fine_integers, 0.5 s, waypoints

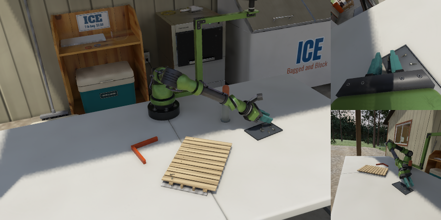R 319 422 801, 3 84 -55, 98 -13 -15, 26. Camera 1477 -346 1622, -85 20 -49, 27 96 -8
31923,42185,80140,-17586,-14287,-8049,2612

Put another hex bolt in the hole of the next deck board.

31896,42650,78019,-17728,-14147,-8133,1112
